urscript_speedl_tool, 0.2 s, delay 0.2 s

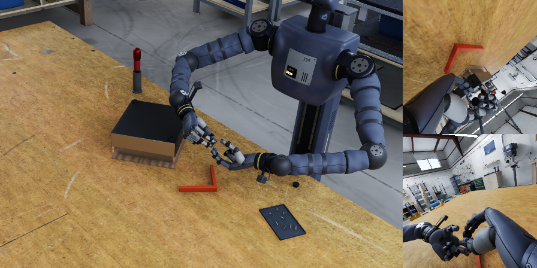R 101 989 1465, 78 49 -39, -33 -21 -92, 15, tips 15 32 124, 24 62 125, 6 62 125, -10 43 56, -22 42 50. L 128 1005 1450, -78 -48 40, 43 -88 -20, 40, tips 15 -19 125, 23 -74 125, 7 -75 126, -10 -40 65, -22 -40 59. Base. Camera 1152, 4 55 84, 100 -6 0

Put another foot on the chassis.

speedl(in_tool([-0.083, 0.012, -0.169, 0.07, -0.52, 0.09]), a=5) # right
rq_move(253) # right
set_thumb([0.000, 0.000, 0.000]) # right
set_index([0.000, 0.000, 0.000]) # right
set_middle([0.000, 0.000, 0.000]) # right
set_ring([0.000, 0.000, 0.000]) # right
set_little([0.000, 0.000, 0.000]) # right
speedl(in_tool([-0.015, 0.002, -0.092, 0.03, -0.32, 0.17]), a=5) # left
rq_move(148) # left
set_thumb([0.000, 0.000, 0.000]) # left
set_index([0.000, 0.000, 0.000]) # left
set_middle([0.000, 0.000, 0.000]) # left
set_ring([0.000, 0.000, 0.000]) # left
set_little([0.000, 0.000, 0.000]) # left
set_base([0.000, 0.000, 0.00])
